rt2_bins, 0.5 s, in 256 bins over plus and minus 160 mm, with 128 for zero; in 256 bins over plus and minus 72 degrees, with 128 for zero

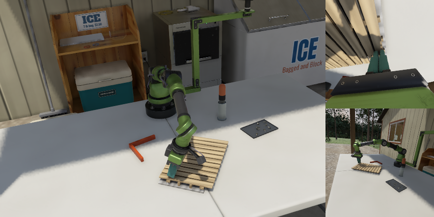R 559 -112 811, -18 -24 -95, 80 -60 0, 6. Camera 1477 -346 1622, -85 20 -49, 27 96 -8

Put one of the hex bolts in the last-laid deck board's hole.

0 128 128 125 128 128 128 245
